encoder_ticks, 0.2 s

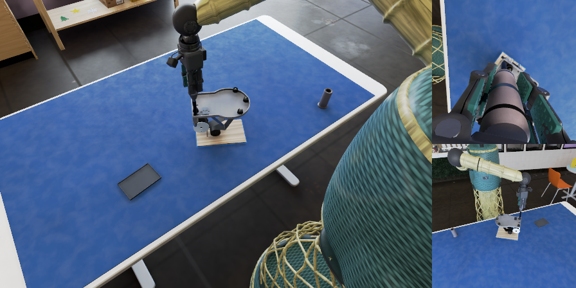R joints 112 -3 70 85 -64 -72 -11, 673 285 343, -1 1 -100, 100 0 -1, 34. Torso joints 731. Base. Camera -41 544 981, 55 -27 -79, -44 -90 0
3326,2017,2840,3011,1316,1224,1921,34,731,0,0,2048

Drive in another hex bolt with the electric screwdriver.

3325,2018,2839,3008,1316,1225,1917,0,731,0,0,2048
